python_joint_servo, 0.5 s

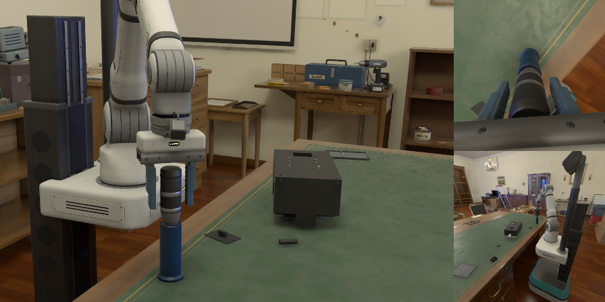R joints 52 24 99 0 57 0, 388 -413 146, 0 0 -100, -78 -62 0, 54. Torso joints 380. Base. Camera 793 -1250 461, -33 91 -24, 94 35 3
arm.servo_j([0.900, 0.418, 1.734, -0.003, 0.992, -0.001])
arm.gripper.move(0.054)
torso.move(0.380)
base.move(0.000, 0.000, 0.000)

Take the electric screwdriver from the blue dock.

arm.servo_j([0.900, 0.420, 1.734, -0.003, 0.990, 0.000])
arm.gripper.move(0.016)
